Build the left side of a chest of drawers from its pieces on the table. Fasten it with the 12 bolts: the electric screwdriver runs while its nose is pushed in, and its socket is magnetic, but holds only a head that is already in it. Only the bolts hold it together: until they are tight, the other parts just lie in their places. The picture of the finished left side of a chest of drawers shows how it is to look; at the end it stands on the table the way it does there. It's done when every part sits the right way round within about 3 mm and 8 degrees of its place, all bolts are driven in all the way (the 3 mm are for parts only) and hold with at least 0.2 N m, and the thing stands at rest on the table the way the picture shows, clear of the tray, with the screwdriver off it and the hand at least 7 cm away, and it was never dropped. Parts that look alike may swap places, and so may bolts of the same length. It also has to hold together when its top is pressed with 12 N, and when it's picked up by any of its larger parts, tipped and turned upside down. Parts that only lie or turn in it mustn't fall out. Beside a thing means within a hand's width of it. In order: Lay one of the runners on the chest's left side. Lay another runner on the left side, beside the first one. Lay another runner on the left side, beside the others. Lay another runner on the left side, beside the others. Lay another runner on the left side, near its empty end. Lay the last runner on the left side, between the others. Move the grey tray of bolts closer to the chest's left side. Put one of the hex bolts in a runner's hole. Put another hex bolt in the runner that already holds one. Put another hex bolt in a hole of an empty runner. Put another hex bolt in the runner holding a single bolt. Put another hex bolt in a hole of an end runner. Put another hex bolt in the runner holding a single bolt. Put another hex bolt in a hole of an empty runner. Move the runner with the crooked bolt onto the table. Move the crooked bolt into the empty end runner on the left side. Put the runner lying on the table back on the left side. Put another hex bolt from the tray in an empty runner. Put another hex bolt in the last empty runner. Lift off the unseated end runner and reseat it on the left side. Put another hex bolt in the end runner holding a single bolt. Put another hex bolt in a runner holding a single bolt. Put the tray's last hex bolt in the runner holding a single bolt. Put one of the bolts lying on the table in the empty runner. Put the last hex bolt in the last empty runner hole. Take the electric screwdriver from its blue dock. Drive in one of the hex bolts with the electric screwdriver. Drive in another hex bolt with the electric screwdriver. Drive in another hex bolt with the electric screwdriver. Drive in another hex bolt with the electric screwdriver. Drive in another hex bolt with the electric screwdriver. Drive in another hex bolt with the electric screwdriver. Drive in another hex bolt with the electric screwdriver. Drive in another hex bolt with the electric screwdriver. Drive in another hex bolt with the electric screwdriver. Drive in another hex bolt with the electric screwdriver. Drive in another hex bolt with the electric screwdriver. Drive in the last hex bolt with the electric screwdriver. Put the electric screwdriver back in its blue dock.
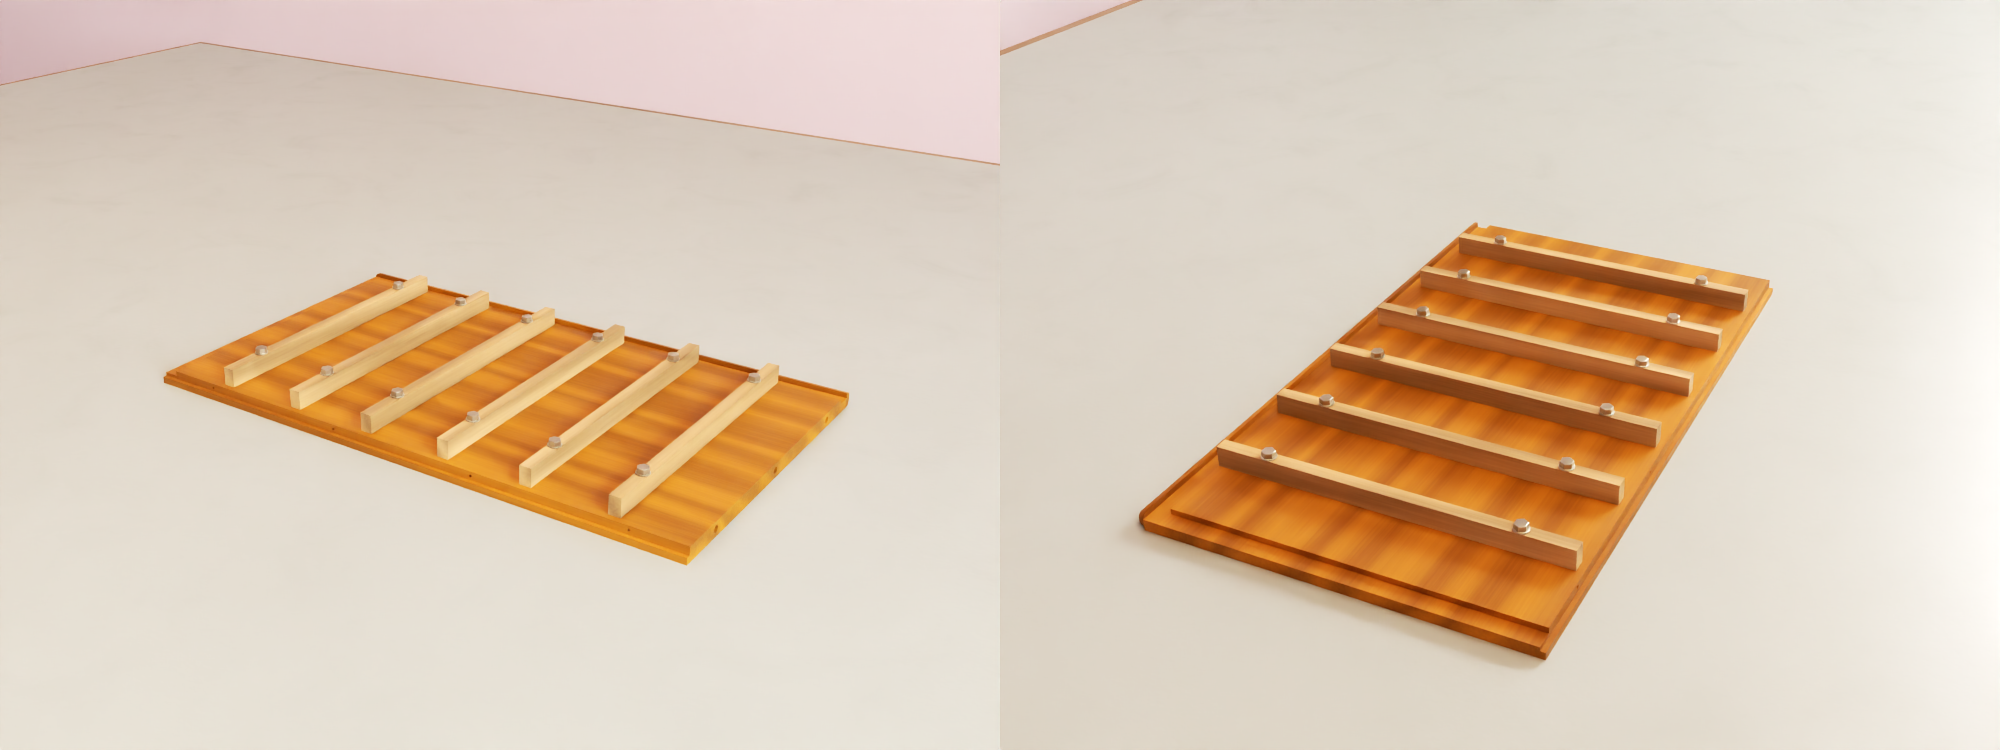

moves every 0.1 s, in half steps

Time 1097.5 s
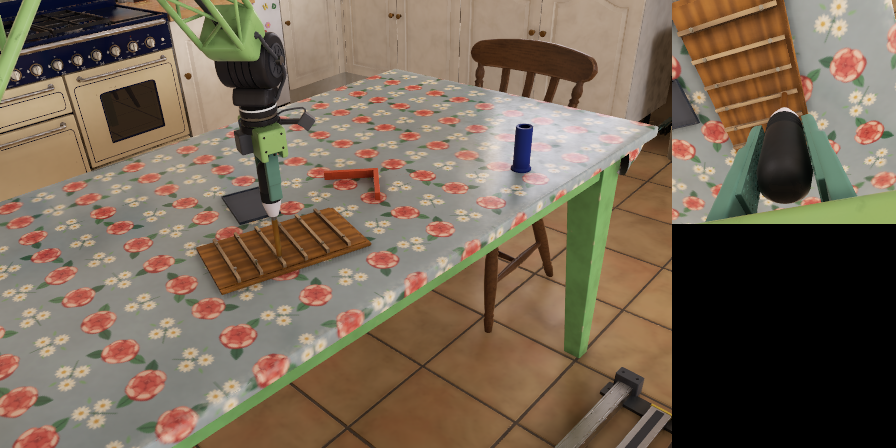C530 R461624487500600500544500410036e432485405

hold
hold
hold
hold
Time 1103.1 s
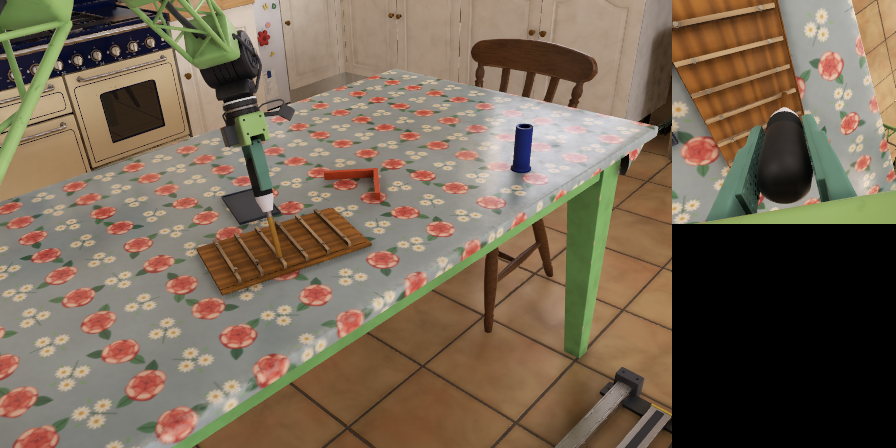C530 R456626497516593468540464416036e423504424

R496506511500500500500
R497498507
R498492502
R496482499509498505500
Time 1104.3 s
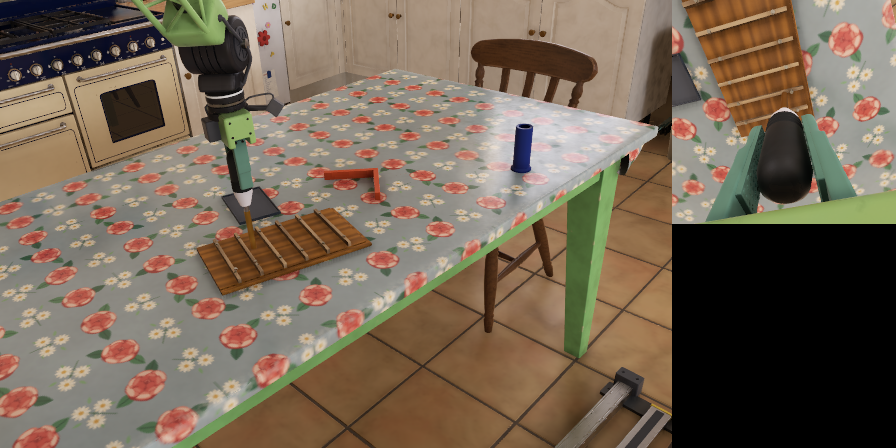C530 R449617486501600499544499410036e423479403

hold
hold
hold
hold
hold
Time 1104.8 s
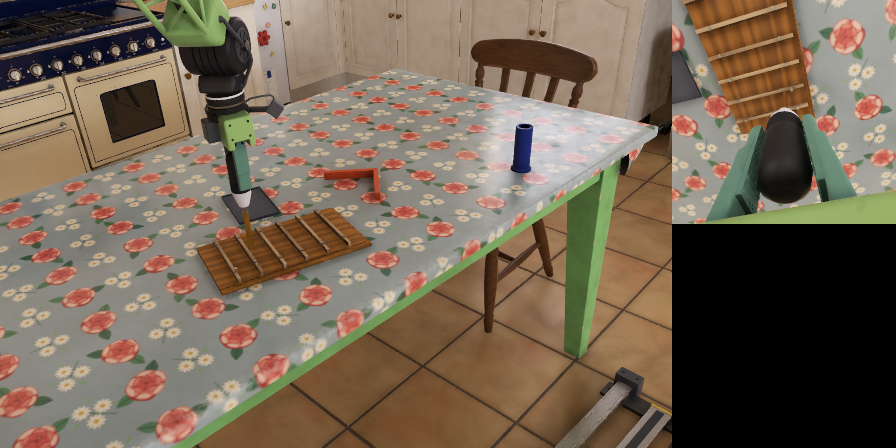C530 R449617485500600500544500410036e424478401

R500498500
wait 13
R503500493
R504504489
R506510485
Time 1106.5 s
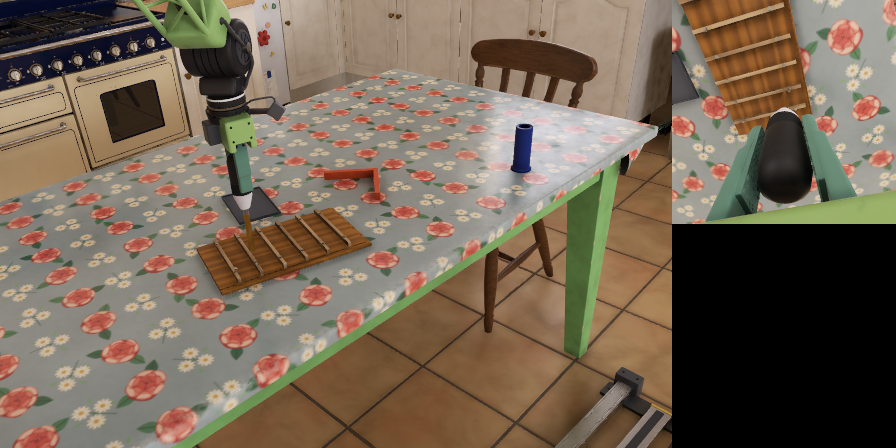C530 R450618484500600500544500410036e424478401

R507514483
R506514485
R501512492
R498510498
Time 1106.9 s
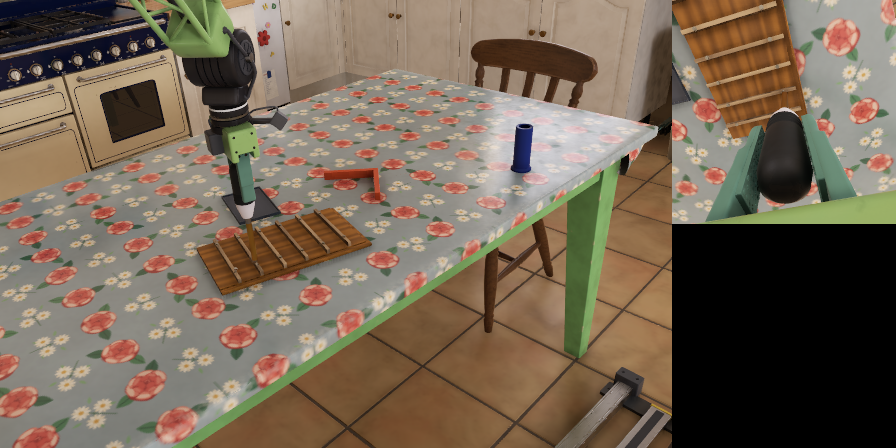C530 R450621481500600500544500410036e425478401

R498506498
R500502498
R502500500
R504502501
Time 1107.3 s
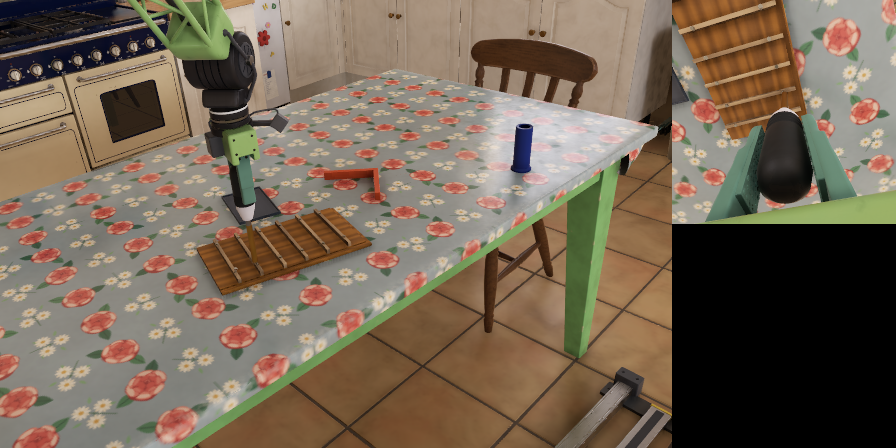C530 R451622481500600500544500410036e425479401

R504502501
R504504501
R502506502
R502510502
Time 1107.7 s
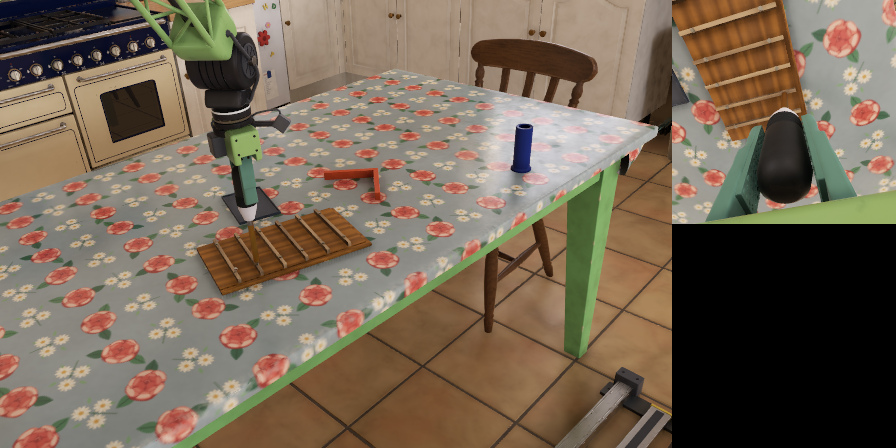C530 R451622481500600500544500410036e426479402

R500514500
R500514500
hold
hold
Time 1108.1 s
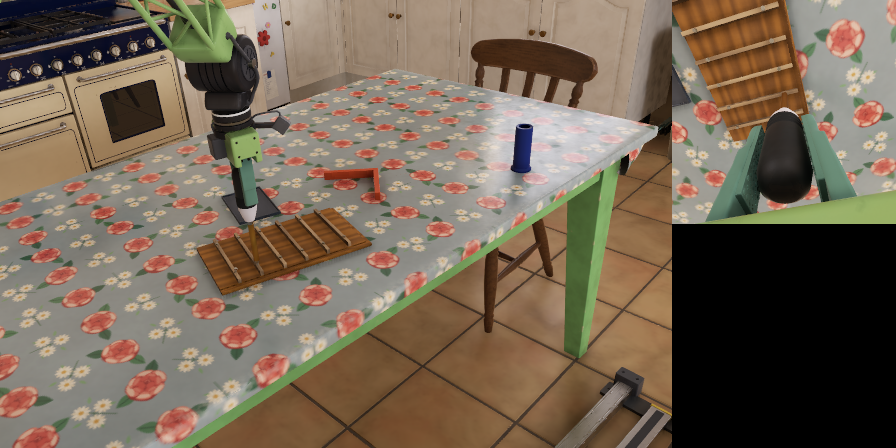C530 R451623482500600501544501410036e426479402

hold
R500512500
hold
hold
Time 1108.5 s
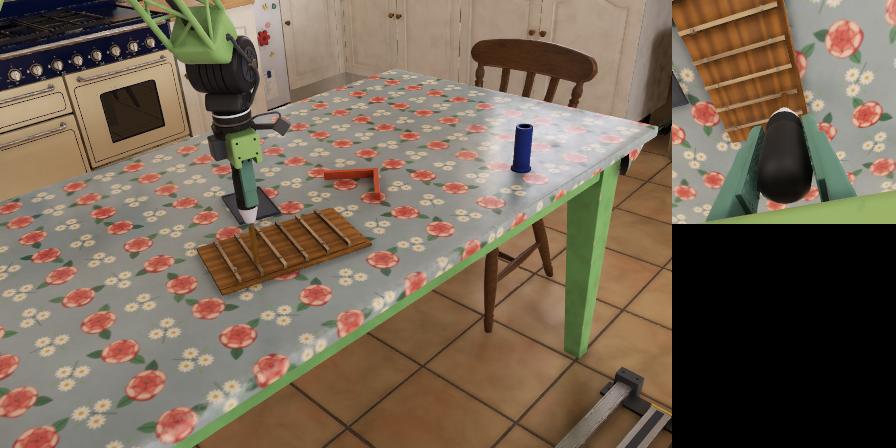C530 R451624482500600500544500410036e426480402

hold
hold
hold
hold
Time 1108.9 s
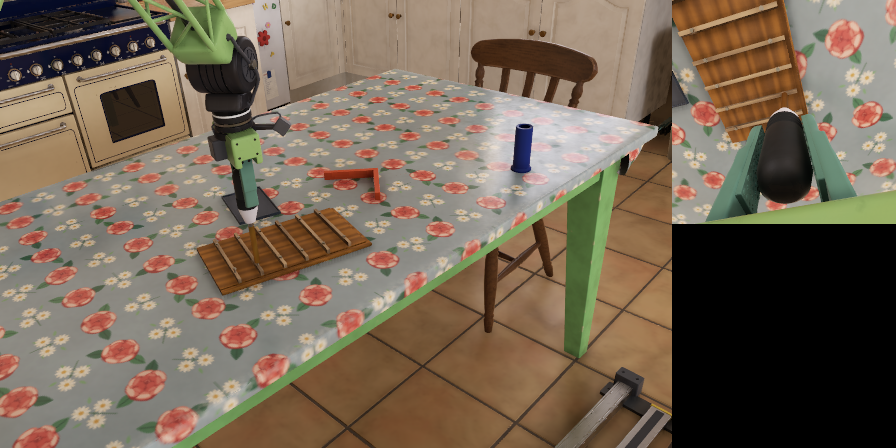C530 R451624482500600501544501410036e426480402

hold
R500508498
hold
hold
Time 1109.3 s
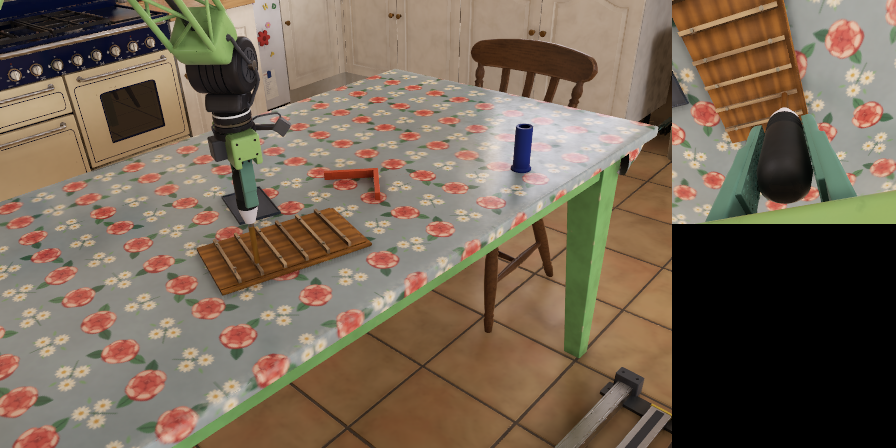C530 R451624482500600501544501410036e426480402

R500508500
hold
R500510498
R500508498500500500500
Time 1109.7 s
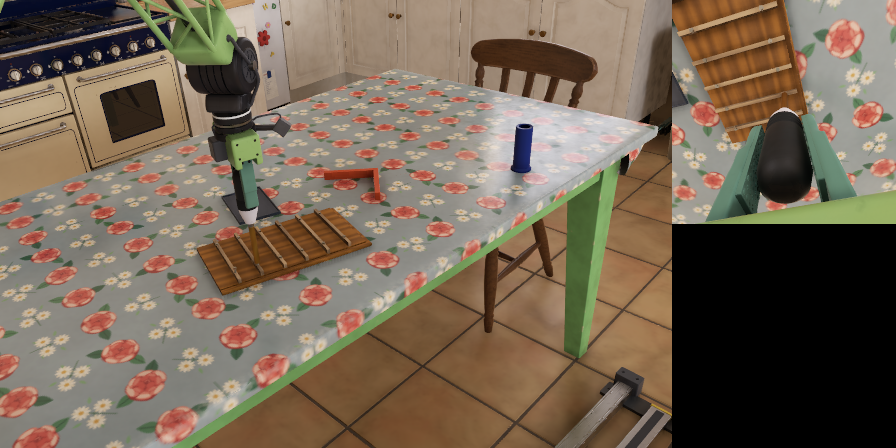C530 R451624482500600501544501410036e426480403

hold
hold
hold
hold
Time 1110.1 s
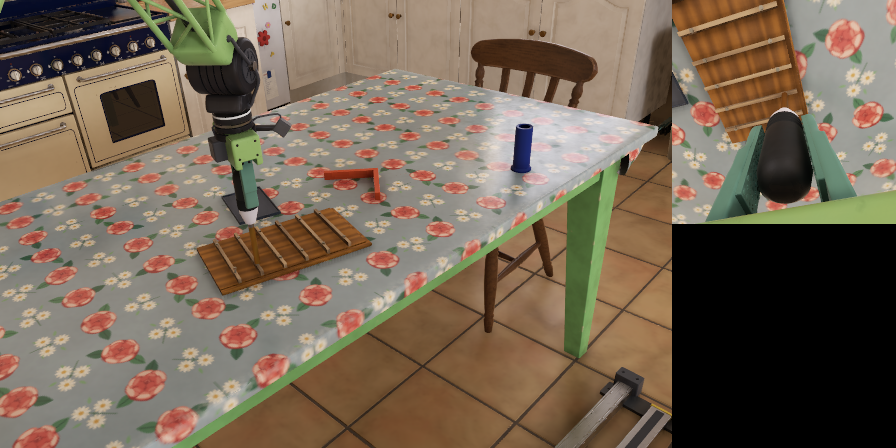C530 R451624482500600501544501410036e426480402

R500508500
hold
hold
hold
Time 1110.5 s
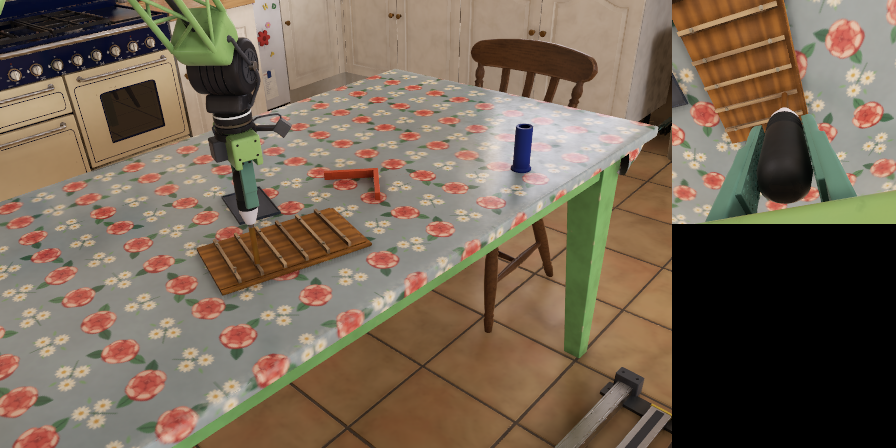C530 R451624482500600501544501410036e426480403

R500512498
R500514498
R500516500
R500518500
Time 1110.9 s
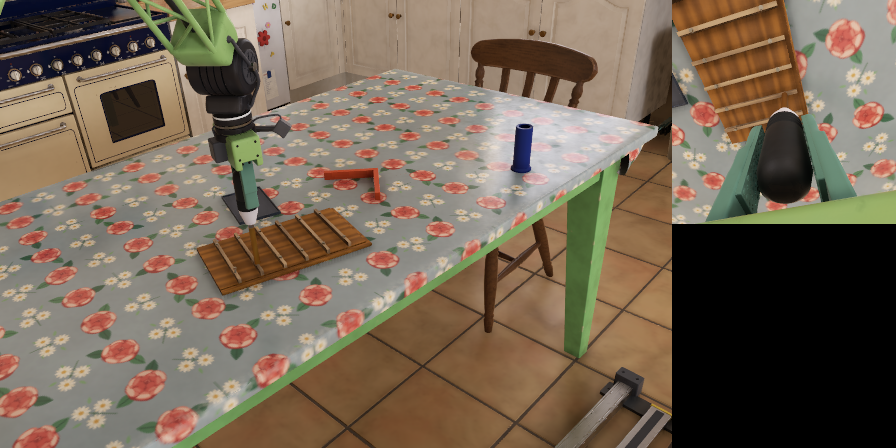C530 R451624482500600501544501410036e426480403

R500520500
hold
hold
hold
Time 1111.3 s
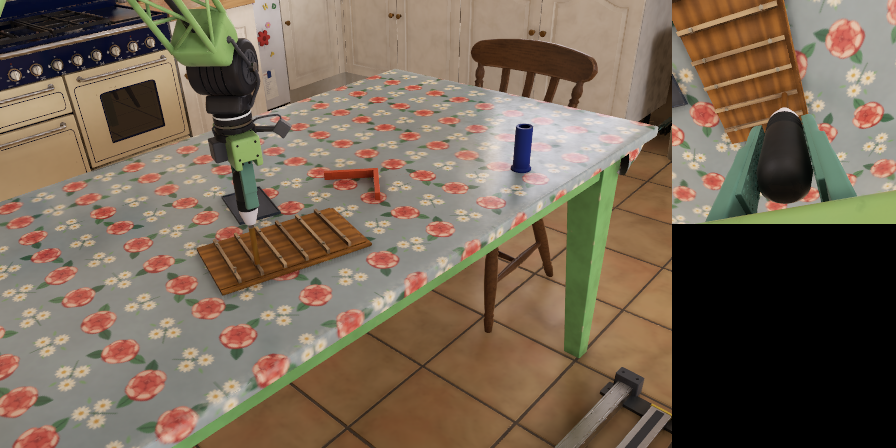C530 R451625482500600501544500410036e426480403

hold
hold
R500520498
hold
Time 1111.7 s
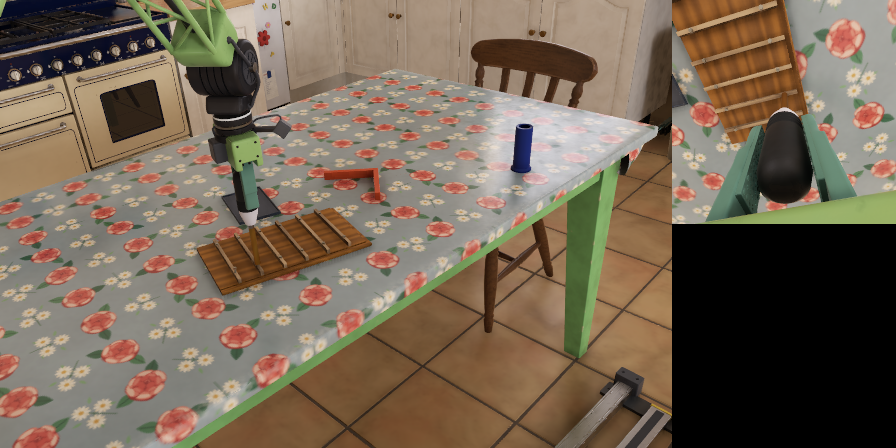C530 R451625482500600501544501410036e426480403

hold
R500520500
hold
hold
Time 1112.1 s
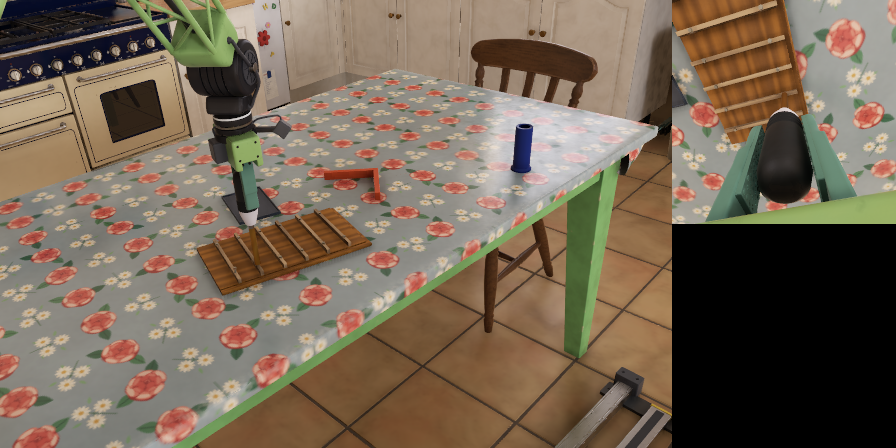C530 R451625482500600501544501410036e426481403

R500522498
hold
R500520500
hold
